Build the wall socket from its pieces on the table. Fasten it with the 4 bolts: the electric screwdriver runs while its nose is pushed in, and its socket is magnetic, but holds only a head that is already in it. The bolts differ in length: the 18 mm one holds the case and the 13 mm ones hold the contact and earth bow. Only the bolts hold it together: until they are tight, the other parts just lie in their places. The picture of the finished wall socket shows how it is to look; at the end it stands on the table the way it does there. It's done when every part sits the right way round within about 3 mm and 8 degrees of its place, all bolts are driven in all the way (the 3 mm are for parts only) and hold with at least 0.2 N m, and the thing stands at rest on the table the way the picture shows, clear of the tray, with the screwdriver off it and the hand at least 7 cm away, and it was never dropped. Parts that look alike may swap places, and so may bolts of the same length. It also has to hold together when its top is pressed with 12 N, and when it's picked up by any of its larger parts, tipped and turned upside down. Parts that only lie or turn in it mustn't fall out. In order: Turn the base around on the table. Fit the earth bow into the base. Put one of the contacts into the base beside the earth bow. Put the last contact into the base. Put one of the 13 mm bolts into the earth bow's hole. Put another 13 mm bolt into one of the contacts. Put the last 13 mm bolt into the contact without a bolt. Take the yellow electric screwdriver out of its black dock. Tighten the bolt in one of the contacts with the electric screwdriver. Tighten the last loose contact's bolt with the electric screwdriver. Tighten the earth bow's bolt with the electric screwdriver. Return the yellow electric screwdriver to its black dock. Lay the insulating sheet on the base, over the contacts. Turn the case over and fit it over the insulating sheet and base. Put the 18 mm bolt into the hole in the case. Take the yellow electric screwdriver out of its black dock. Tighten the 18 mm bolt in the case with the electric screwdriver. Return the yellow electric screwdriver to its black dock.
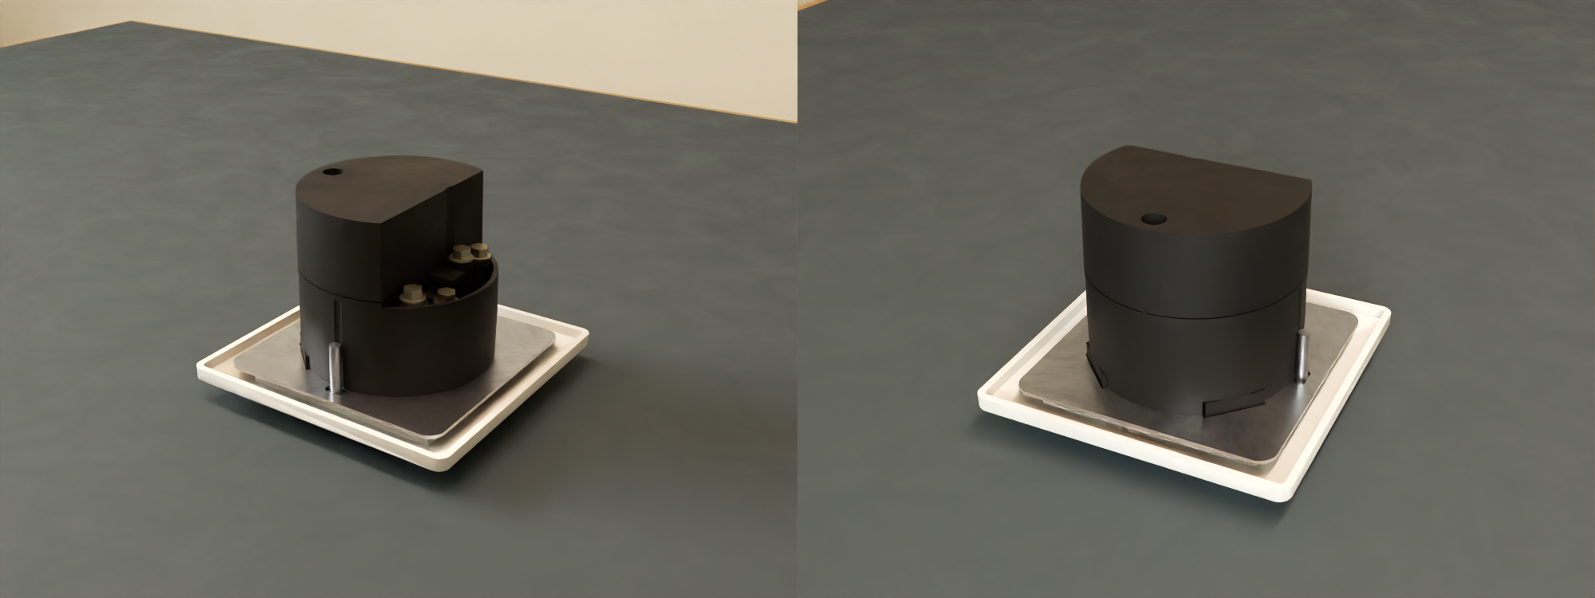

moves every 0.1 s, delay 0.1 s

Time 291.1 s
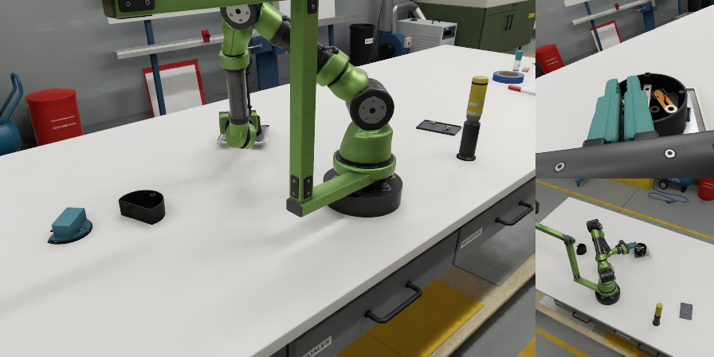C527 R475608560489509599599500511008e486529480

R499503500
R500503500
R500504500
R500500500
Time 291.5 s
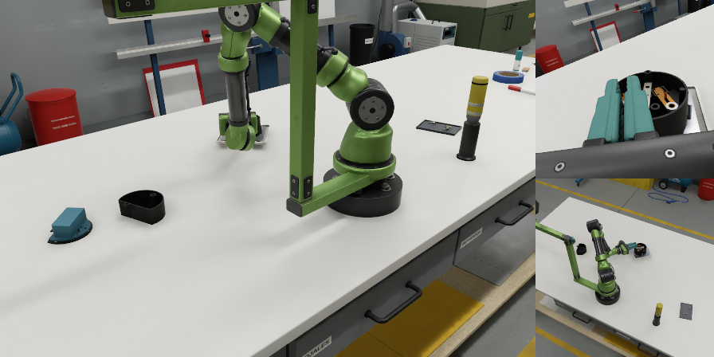C527 R474608560489508599599500511008e486530480

hold
hold
hold
hold
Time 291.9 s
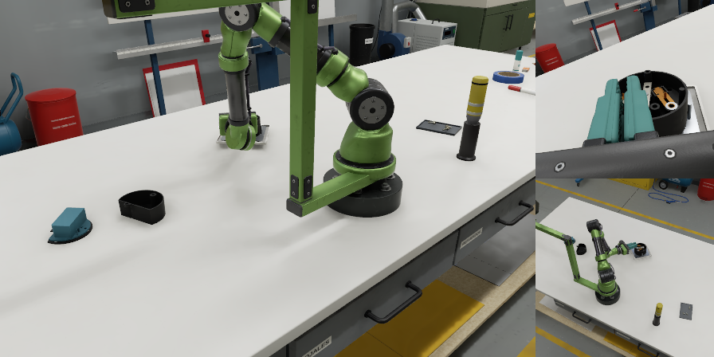C527 R474608560489509599599500511008e486530480

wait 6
R500498501
hold
R500500501
R500502500
R500503500
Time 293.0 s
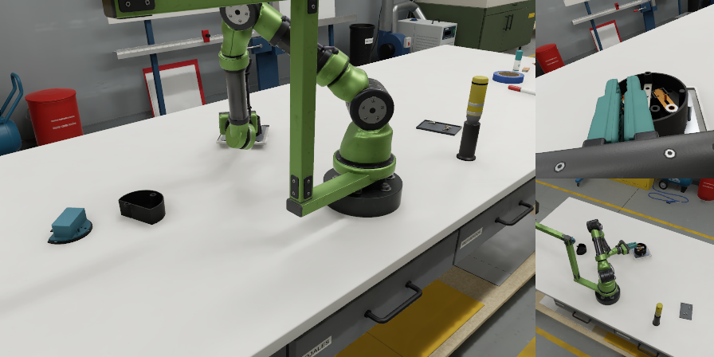C527 R474608560489509599599500511008e486529481

R500503500
R500500500
hold
hold
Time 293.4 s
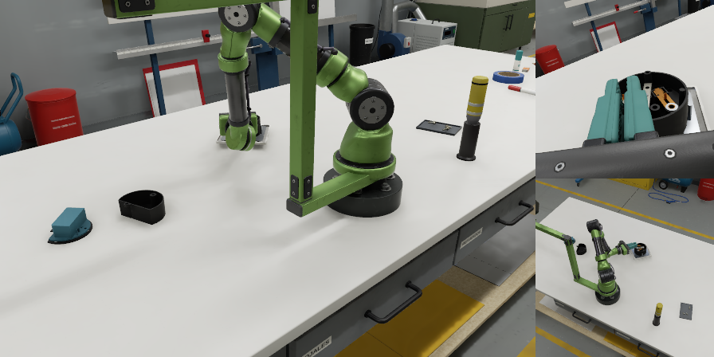C527 R474608560489508599599500511008e486530480

hold
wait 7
R500499500
R500498499
R501499499
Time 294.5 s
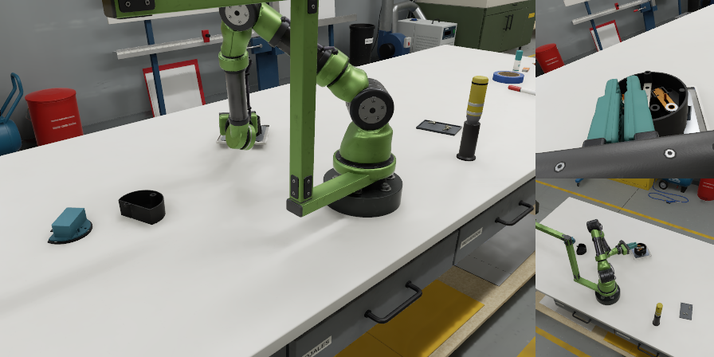C527 R475608560489509599599500511008e486529481

R501501499
R500503500
R500503500
R500504500
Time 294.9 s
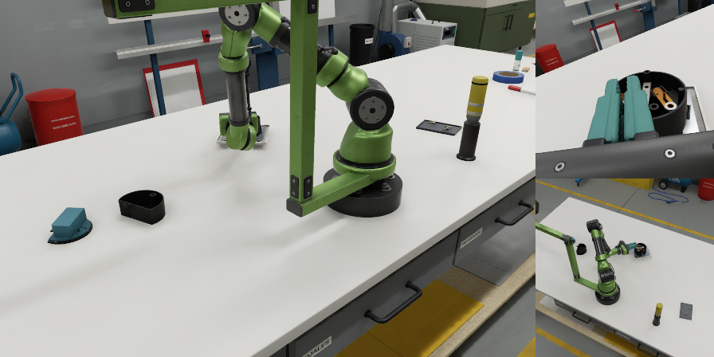C527 R475608560489508599599500511008e486530480

R500500500
hold
hold
hold
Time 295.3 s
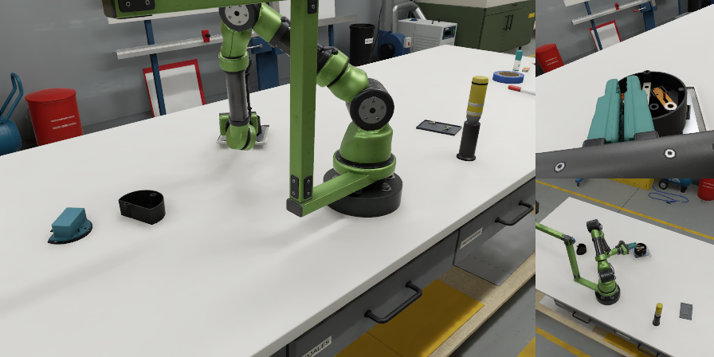C527 R475608560489509599599500511008e486530480

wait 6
R500499500
R500498499
hold
R499501499
R499502500
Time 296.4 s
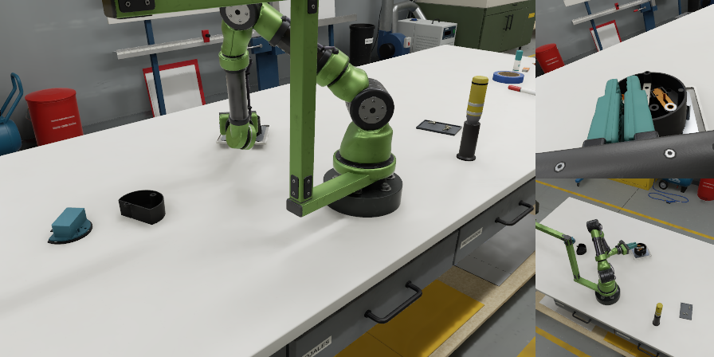C527 R475608560489509599599500511008e486529480

R500503500
R501504500
R500500500
hold
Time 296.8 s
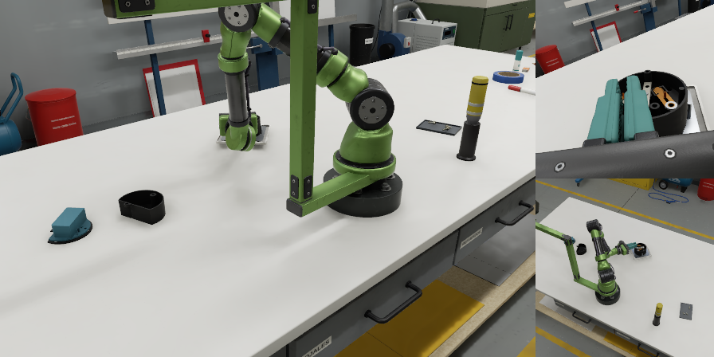C527 R475608560489507599599501511008e485530480

hold
hold
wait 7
R500498500
R499498501
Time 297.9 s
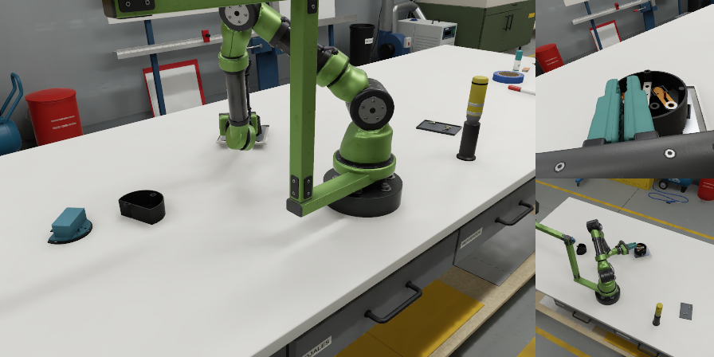C527 R475608560489509599599500511008e486530480

hold
R500501501
R500502501
R500503501
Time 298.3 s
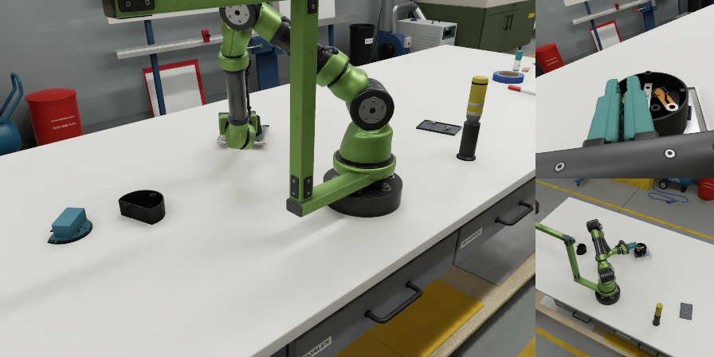C527 R474608560489509599599500511008e486529480

R500503500
R500500500
hold
hold
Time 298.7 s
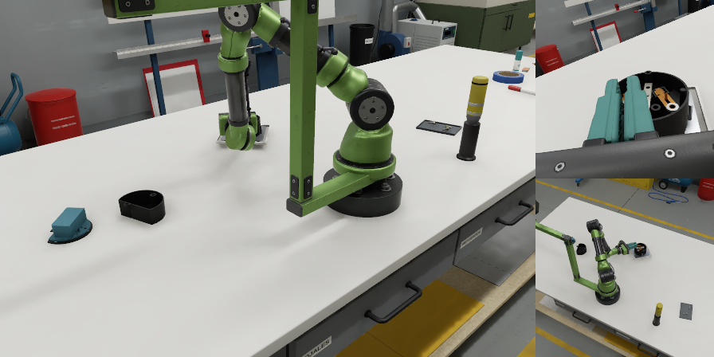C527 R474608560489508599599500511008e485530480

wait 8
R500499499
R500498499
hold
R500501500
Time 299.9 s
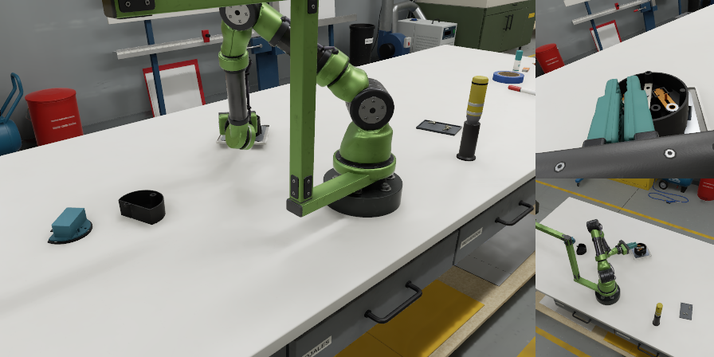C527 R474608560489509599599500511008e486529480

R500503500
R500503500
R500504500
R500500500
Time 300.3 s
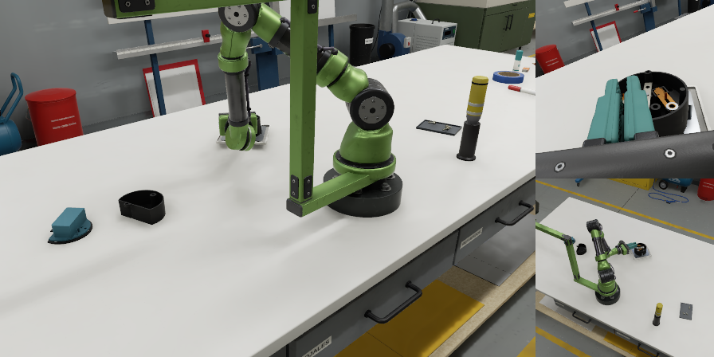C527 R474608560489508599599500511008e485530480

hold
hold
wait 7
R500499500
R500498499
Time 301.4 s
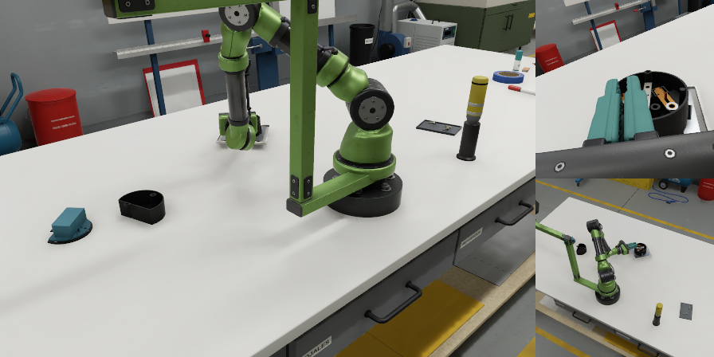C527 R474608560489509599599500511008e486530480

R501498499
hold
R501501500
R500502500
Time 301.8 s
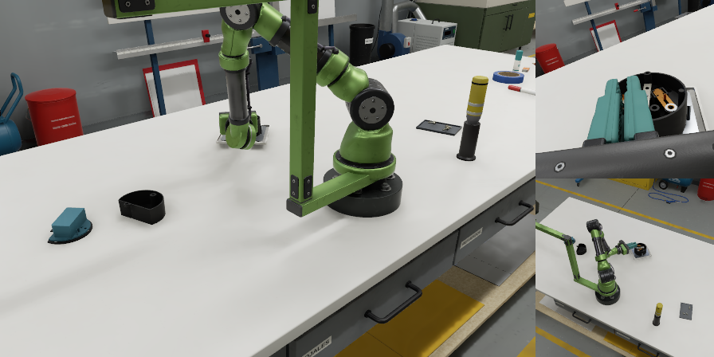C527 R475608560489509599599500511008e486529480

R500503500
R500503500
R500503500
R500503500
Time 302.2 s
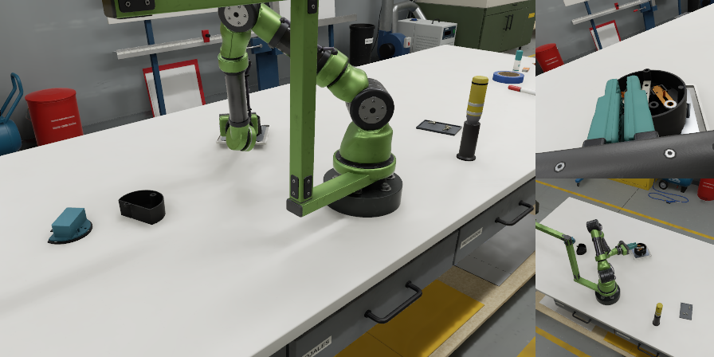C527 R475609560489508599599500511008e485530480

R500503500
R500503501
R500503501
R500503501
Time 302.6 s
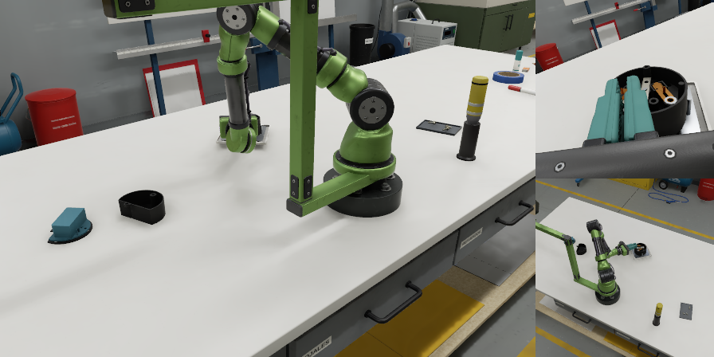C527 R475610560489508599599500511008e485531480

R500500500
hold
hold
hold
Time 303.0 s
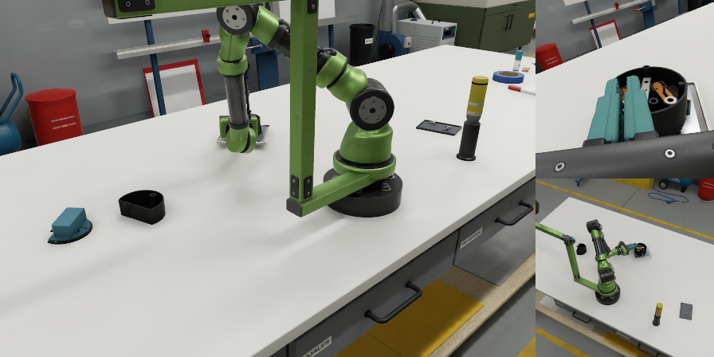C527 R475610560489509599599500511008e485531480

hold
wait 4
R500500501500500500514
R500500501500500500505
hold
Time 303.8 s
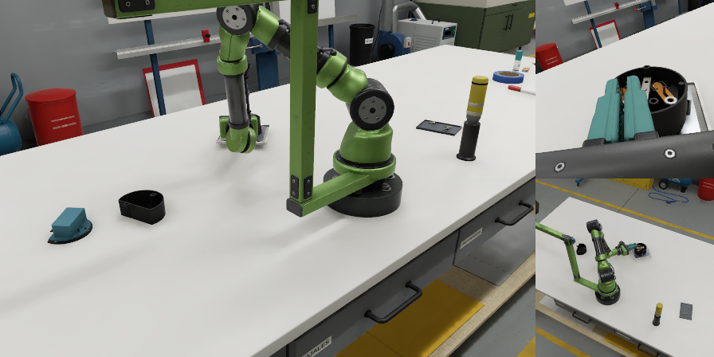C527 R475610560489509599599500511008e485531480

hold
hold
R500500500
hold
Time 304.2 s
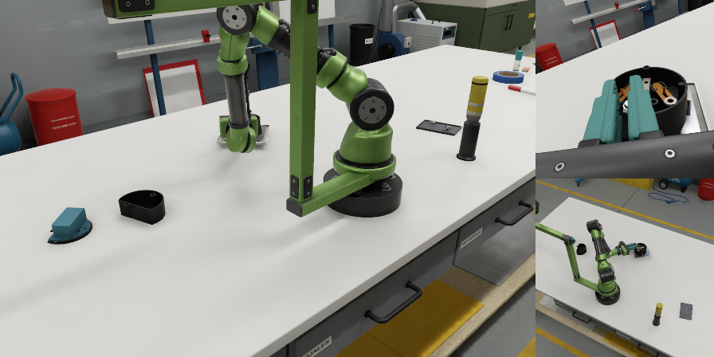C527 R475610560489509599599500511013e485531481

hold
hold
hold
hold
hold
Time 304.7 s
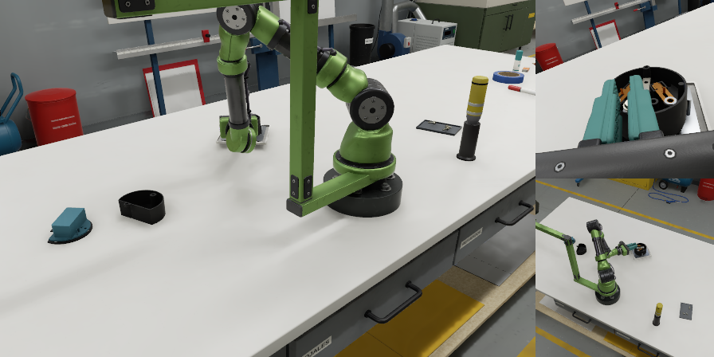C527 R475610560489509599599500511013e485531480

hold
hold
hold
hold
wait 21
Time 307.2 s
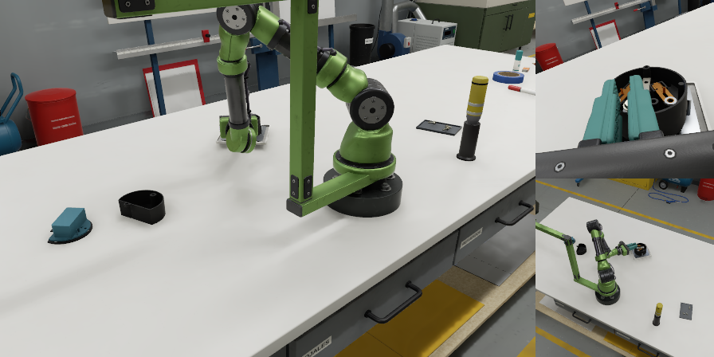C527 R475610560489509599599500511013e485531480

hold
hold
hold
hold
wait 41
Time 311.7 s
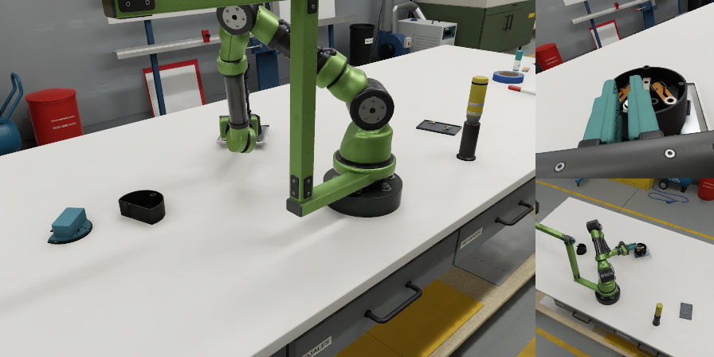C527 R475610560489509599599500511013e485531480

hold
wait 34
R500500499
R500500498
R501498495
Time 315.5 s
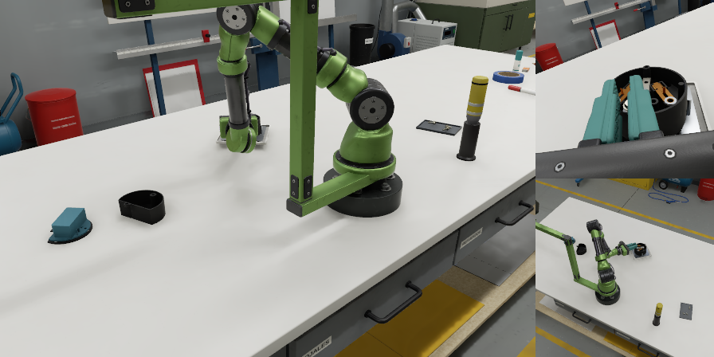C527 R475610560489509599599500511013e485531480

R501495491
R504490490499502499527
R510484493499505498500
R517479498499510497500
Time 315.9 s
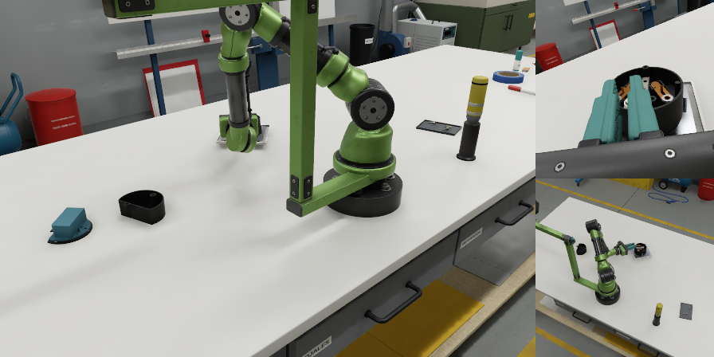C527 R476608557490509599599500510013e487528478

R525476505498516496500
R533477510496520494500
R539481513494523493500
R542484515493526493500
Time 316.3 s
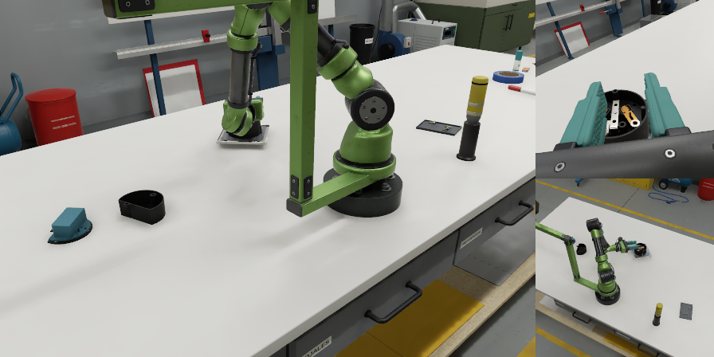C527 R486598558512513598599493489040e496519479

R545487516492527494500
R546489515490526496500
R546491514489525497500
R546494513488523499500
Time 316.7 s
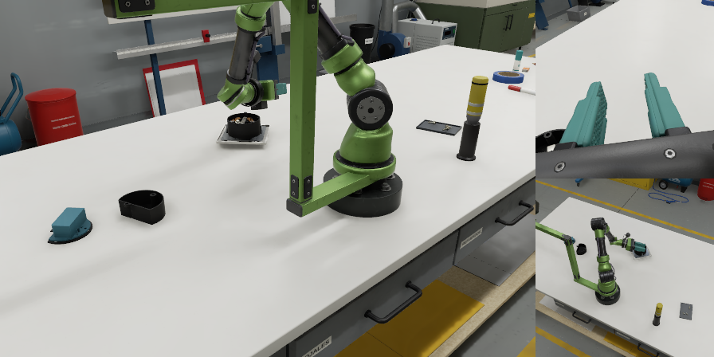C527 R505592565549522584587481454040e503514485

R547496513488522501500
R548497512488522502500
R549497512487521504500
R548498511488520506500
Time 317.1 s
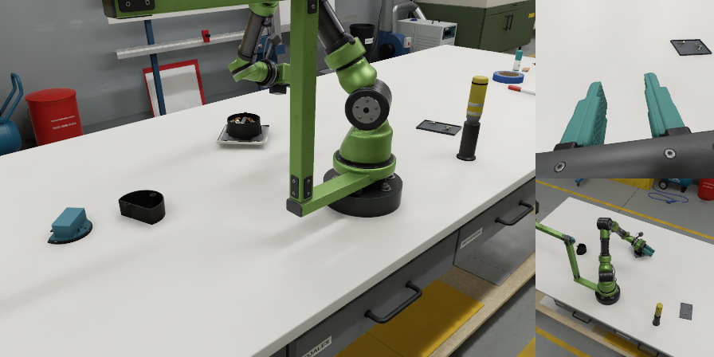C527 R526590571574535557567471432040e508512493

R547500510489518508500
R546503509490517509500
R546504509491515509500
R545504508493514510500
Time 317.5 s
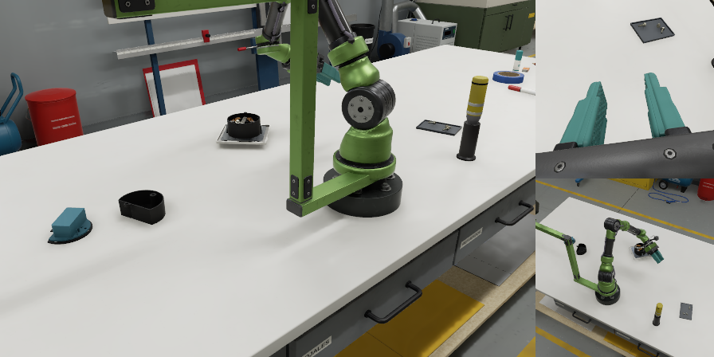C527 R547590575581552527549464421040e516511503

R546505507494513511500
R546507506495513512500
R546508506497512512500
R545508505499510512500
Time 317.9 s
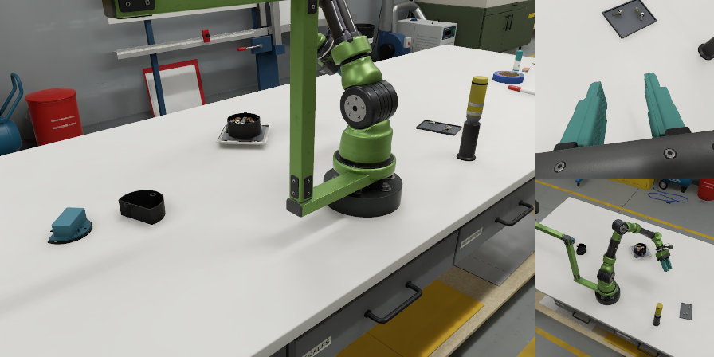C527 R567593579575566505538463415040e524511511

R545509505500509512500
R545511504501509512500
R546513503503509512500
R546514502504508512500
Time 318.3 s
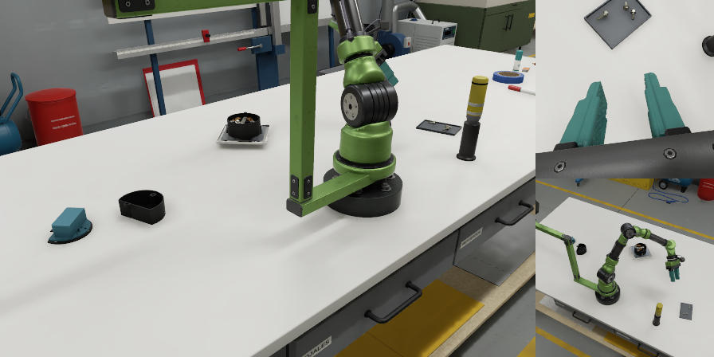C527 R587597581561579494531469410040e534513519

R545515502506507511500
R544517502507506509500
R543518501507506507500
R541520501508505506500
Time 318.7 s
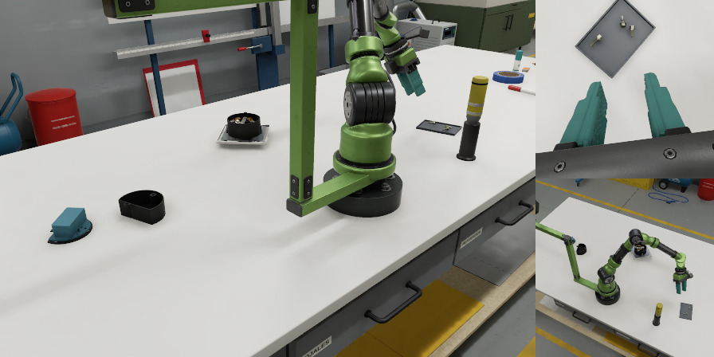C527 R607604582547588494525481405040e548516525

R540522500509505506500
R537523499509505504500
R531523499507504503500
R523520500506502502500e515511507
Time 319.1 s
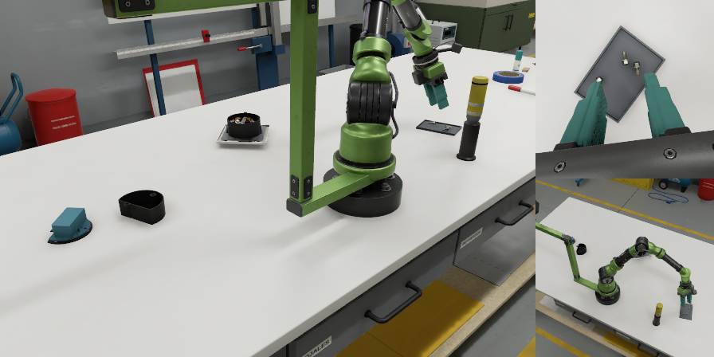C527 R624613581539592501518494402040e560520529

R515514500504501501500
R507508500502501500500
R502503500
hold
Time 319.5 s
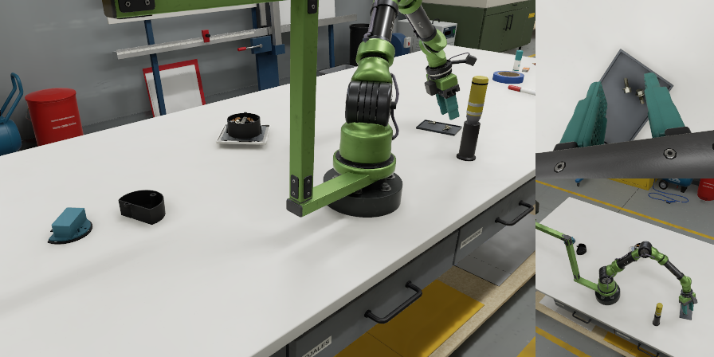C527 R631620581537593506515500401040e565524531

hold
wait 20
R501501500500500500472
R502503500
R502506501
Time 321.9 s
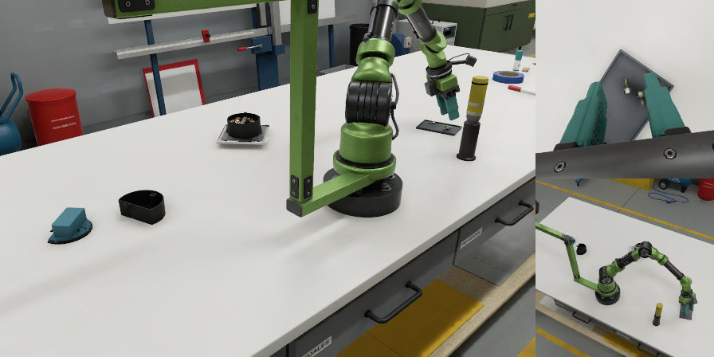C527 R631620581537593506515500401040e566524531

R504510501500501500500e499508508
R505512500
R505512500
R504510501e501507506
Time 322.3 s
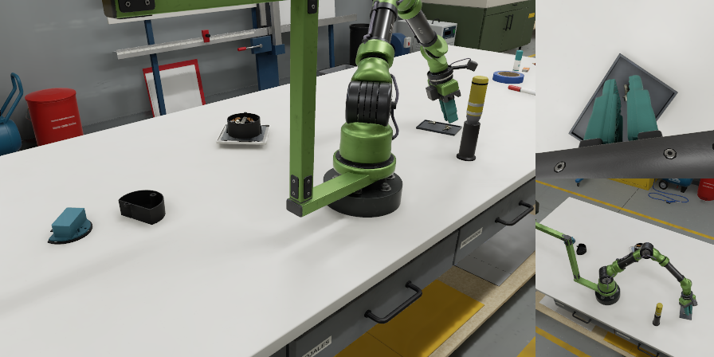C527 R633624582537593506515500401012e566527534

R503508501500501500500
R502505501
R502503500
R501502500
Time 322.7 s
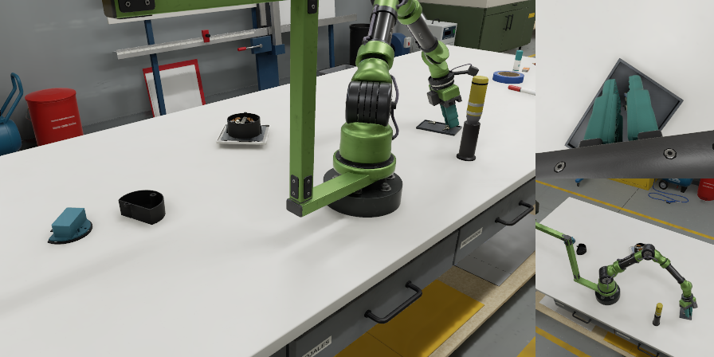C527 R634628582537593505514500401012e567530536

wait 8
R500500500500500500488
hold
hold
hold
